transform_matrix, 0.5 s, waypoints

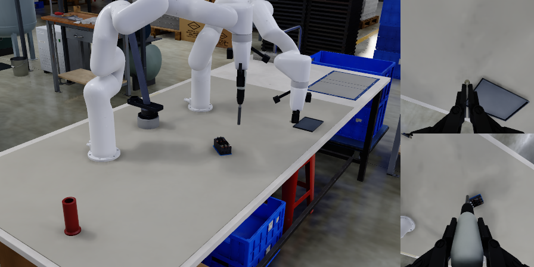R 443 55 295, 3 2 -100, 44 -90 0, 36. L 562 361 63, 0 0 -100, -49 87 0, 3. Camera 1234 -1352 788, -52 75 -41, 82 58 2
right matrix: 0.896 0.443 0.034 0.443 0.442 -0.897 0.021 0.055 0.040 -0.004 -0.999 0.295; gripper: 0.036
left matrix: -0.872 -0.489 -0.001 0.562 -0.489 0.872 0.000 0.361 0.001 0.000 -1.000 0.063; gripper: 0.003

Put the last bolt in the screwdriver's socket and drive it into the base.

right matrix: 0.896 0.443 0.034 0.442 0.442 -0.897 0.021 0.055 0.040 -0.004 -0.999 0.297; gripper: 0.000
left matrix: -0.868 -0.497 -0.013 0.561 -0.497 0.868 -0.014 0.357 0.018 -0.006 -1.000 0.066; gripper: 0.000
